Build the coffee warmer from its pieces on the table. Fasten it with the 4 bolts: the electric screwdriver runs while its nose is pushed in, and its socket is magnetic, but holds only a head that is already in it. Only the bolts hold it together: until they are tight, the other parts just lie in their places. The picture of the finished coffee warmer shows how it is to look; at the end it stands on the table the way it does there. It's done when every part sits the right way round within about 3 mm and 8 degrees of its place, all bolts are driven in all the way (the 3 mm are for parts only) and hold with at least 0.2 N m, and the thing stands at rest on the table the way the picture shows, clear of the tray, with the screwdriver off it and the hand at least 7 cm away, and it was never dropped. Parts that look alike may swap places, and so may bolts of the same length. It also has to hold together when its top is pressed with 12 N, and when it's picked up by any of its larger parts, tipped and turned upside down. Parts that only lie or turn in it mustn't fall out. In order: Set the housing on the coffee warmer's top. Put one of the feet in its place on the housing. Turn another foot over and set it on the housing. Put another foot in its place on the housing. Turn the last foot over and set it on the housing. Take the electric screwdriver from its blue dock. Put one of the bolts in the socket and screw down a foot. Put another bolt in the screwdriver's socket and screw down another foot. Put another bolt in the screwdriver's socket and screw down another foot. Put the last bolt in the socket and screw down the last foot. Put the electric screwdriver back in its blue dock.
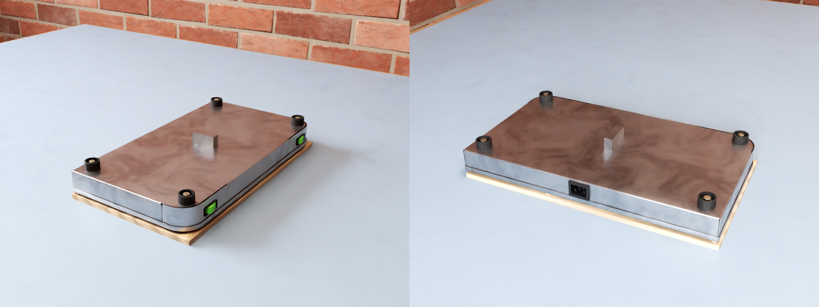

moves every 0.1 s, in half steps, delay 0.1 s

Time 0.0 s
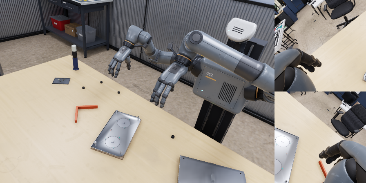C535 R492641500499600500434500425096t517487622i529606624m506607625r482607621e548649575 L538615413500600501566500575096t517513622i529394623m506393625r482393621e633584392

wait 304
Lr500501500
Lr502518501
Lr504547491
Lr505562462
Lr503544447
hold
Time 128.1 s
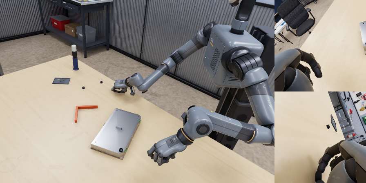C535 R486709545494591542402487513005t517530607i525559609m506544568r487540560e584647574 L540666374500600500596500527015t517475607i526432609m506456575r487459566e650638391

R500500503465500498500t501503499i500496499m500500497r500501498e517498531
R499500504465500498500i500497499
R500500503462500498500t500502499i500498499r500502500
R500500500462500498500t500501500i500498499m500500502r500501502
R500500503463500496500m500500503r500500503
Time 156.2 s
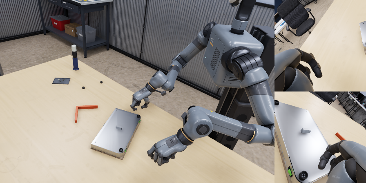C535 R521690482496600499405496469015t517525607i526568609m506543575r487541567e589652568 L540666374500600500596500527015t517475607i526432609m506456575r487459566e650638391

R511478593501512498500e532492566
R509488599500512500500
R508492601500514500500
R506494599501514498500
R504492598501512498500e538476564
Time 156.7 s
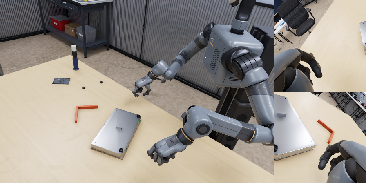C535 R523685508497600499402497481015t517525607i526568609m506543575r487541567e599650586 L540666374500600500596500527015t517475607i526432609m506456575r487459566e650638391

R502492599501512498500
R498494601501512498500
R496494600501512498500
R497494598501512498500
R500494598500512500500e540460548
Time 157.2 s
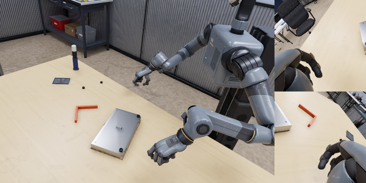C535 R523683532498600500400498490015t517525607i526568609m506543575r487541567e610643601 L540666374500600500596500527015t517475607i526432609m506456575r487459566e650638391

R499494599502512501500
R502492599502512501500
R506492599501514498500
R509494599501514498500
R510494597500512500500
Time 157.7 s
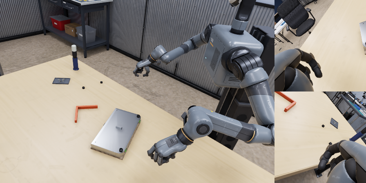C535 R524681559498600500400498502015t517525607i526568609m506543575r487541567e621632613 L540666374500600500596500527015t517475607i526432609m506456575r487459566e650638391

R512494598500512500500
R515494601501512498500e540442526
R518492600501512498500
R519492599500512500500
R520494597500512500500
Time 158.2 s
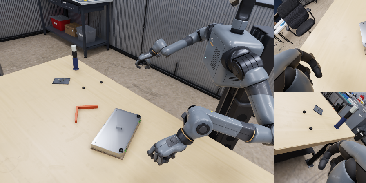C535 R528679588499600500401499514015t517525607i526568609m506543575r487541567e633617620 L540666374500600500596500527015t517475607i526432609m506456575r487459566e650637391

R521494595503514500500
R522494591503512500500
R521496585501510498500
R516496568500508500500
R509496546500506500500
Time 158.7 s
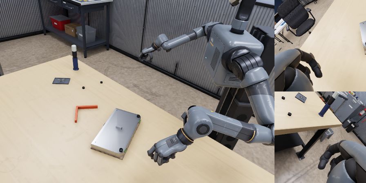C535 R533678612499600501403499524015t517525607i526568609m506543575r487541567e642607622 L540666374500600500596500527015t517475607i526432609m506456575r487459566e650637391

R506498523
Re499492502
hold
hold
R500500500500502500500
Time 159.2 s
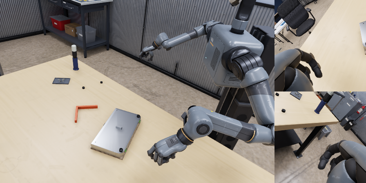C535 R534678616499600501403499526015t517525607i526568609m506543575r487541567e644604622 L540666374500600500596500527015t517475607i526432609m506456575r487459566e650637391

hold
R503500502 L498500503 B500500494
R512500511500502500500 L488500511500504500500 B500500484
R529500525500506500500 L473500525500508500500 B500500469
R544502535500510500500 L461498538500510500500 B500500456
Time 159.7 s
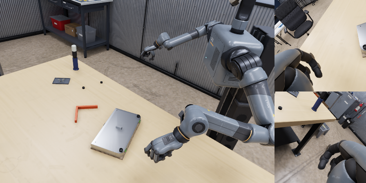C535 R539678621499600501405499531015t517525607i526568609m506543575r487541567e647604622 L535666378500600501598500522015t517475607i526432609m506456575r487459566e648638391

R551502538500512500500 L456498545500510500500 B500500445
R551500536500510500500 L462498544500510500500 B500500438
R545500527500508500500 L470498540500508500500 B500500432
R536500518500508500500 L477500533500506500500 B500500426
R530500513501506498500 L483500527500506500500 B500500422
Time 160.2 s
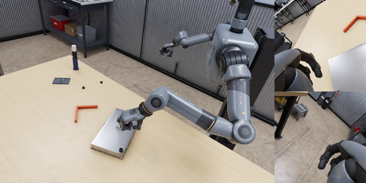C535 R583678647499600501419499558015t517525607i526568609m506543575r487541567e683603613 L504666418501600500600499492015t517475607i526432609m506456575r487459566e616639392

R524500507501504498500 L489500522500506500500 B500500421
R515500503 L495500514 B500500423
R503500500e503510495 L500500503 B500500426
R491500499 L502500490500498503500 B500500432
R478498497500498500500 L505500479502496501500 B500500440
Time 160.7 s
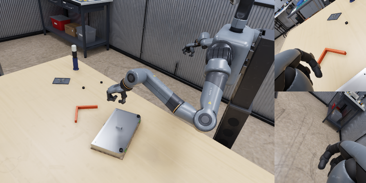C535 R632678658500600501440499580015t517525607i526568609m506543575r487541567e717603594 L487666464501600500592499461015t517475607i526432609m506456575r487459566e584639405

R467498499500494500500 L506500467500494500500 B500500450
R457500499500492500500 L505500457500492500500 B500500461
R447500499500490500500 L507500449500490500500 B500500473
R441498500500490500500 L509500442500490500500 B500500486
R440498499500490500500e472498539 L508500440500490500500 B501500496
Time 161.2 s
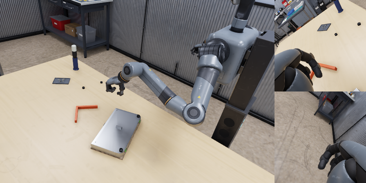C535 R646678659500600501448499585015t517525607i526568609m506543575r487541567e729605585 L484666478500600500589500454015t517475607i526432609m506456575r487459566e575639413

R443498497500490500500 L506500446500490500500 B505500501
R460500498500492500500 L505502462500492500500 B512500501
R477502501 L501504481 B518500500
R488502504e497494508 L498502496 B524500500
B530500500
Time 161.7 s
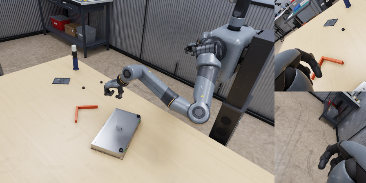C535 R633677661500600501443499582015t517525607i526568609m506543575r487541567e720605595 L483666470500600501591500459015t517475607i526432609m506456575r487459566e579637414

B535500500
B540500500
B546500500
B551500500
B555500500
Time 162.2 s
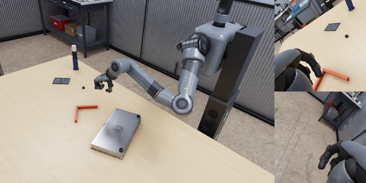C535 R615677676500600501443499582015t517525607i526568609m506543575r487541567e705604609 L466666485500600500591500459015t517475607i526432609m506456575r487459566e564638426

R499502502 B559500500
B562500501
B566500501
B568500500
B571500500
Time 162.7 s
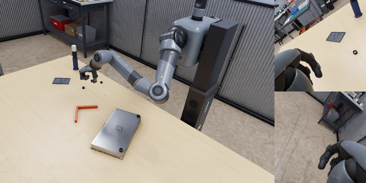C535 R590678697500600501443499582015t517525607i526568609m506543575r487541567e681604630 L441666506500600500591500459015t517475607i526432609m506456575r487459566e539638447

B573500500
B574500500
B574500500
B575500500
B575500500
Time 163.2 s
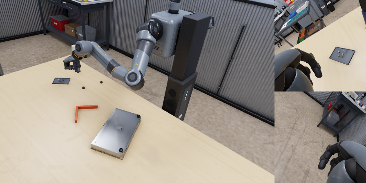C535 R560678723500600501443499582015t517525607i526568609m506543575r487541567e651604656 L411666532500600500591500459015t517475607i526432609m506456575r487459566e510638473

B574500500
B572500500
B571500501
B568500501
B565500500
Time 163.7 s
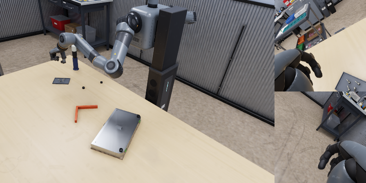C535 R530678749500600501443499582015t517525607i526568609m506543575r487541567e621604681 L381666558500600500591500459015t517475607i526432609m506456575r487459566e480638499

B562500500
B559500500
B555500500
B550500500
B545500500
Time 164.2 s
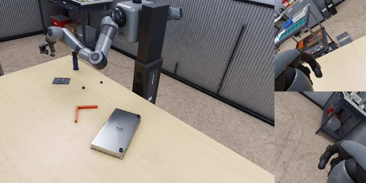C535 R506678770500600501443500582015t517525607i526568609m506543575r487541567e596604703 L357666579500600500591500459015t517475607i526432609m506456575r487459566e455638520

B540500500
B535500500
B529500500
B524500500
B518500500
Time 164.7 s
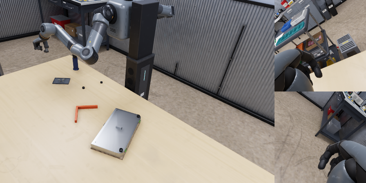C535 R492678782500600501443500582015t517525607i526568609m506543575r487541567e581604716 L343666590500600500591500459015t517475607i526432609m506456575r487459566e440638533

B511500500
B505500500
R500498497 L503498495 B501500503
R492498497502498501500 L504498488500498500500 B500500509
R480498498502496501500 L503500478500496500500 B500500518
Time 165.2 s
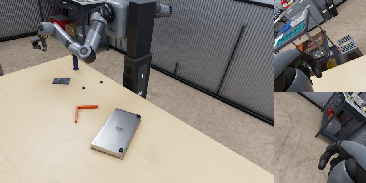C535 R487678785500600501442499582015t517525607i526568609m506543575r487541567e576605720 L340666593500600500592500460015t517475607i526432609m506456575r487459566e436638537

R467500499500494500500 L505500469500494500500 B500500526
R461500497498492499500 L508500464500492500500 B499500534
R460500494500492500500 L510500461500492500500 B500500540
R464498492500494500500 L512500462500494500500 B500500546
R467500491500494500500 L513502468500494500500 B500500552
